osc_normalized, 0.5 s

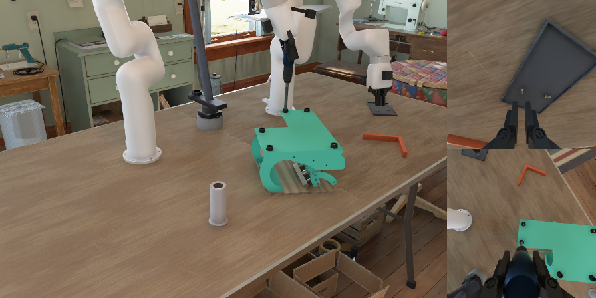R 313 72 333, 17 31 -94, 87 -49 0, 34. L 331 634 56, 25 -8 -97, 31 95 0, 11. Camera 1173 -911 616, -69 58 -43, 64 77 0

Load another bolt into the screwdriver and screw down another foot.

[0.001, 0.002, -0.053, 0.000, 0.000, 0.000, 0.56, 0.000, 0.000, 0.000, 0.000, 0.000, 0.000, 0.75]
